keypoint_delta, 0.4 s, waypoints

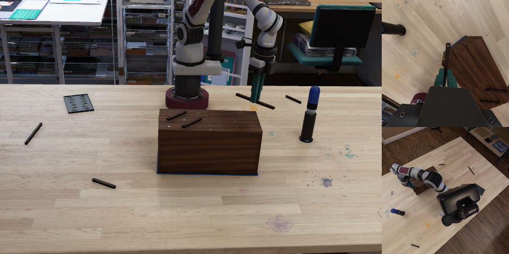R 226 604 1319, -6 100 6, -66 1 -75, 8. Camera 808, 2 48 88, 100 -4 0

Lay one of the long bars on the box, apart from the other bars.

R444514443493501491503500503
